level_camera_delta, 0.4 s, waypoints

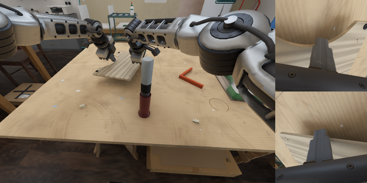R 25 269 534, 17 85 51, -28 53 -80, 0. L -141 273 584, 18 85 49, 28 -53 80, 0. Base. Head 4 42. Camera 350, 0 67 74, 100 0 0

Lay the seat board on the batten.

R490450498500497503500 L512448498500502497500 B500500500 E499500
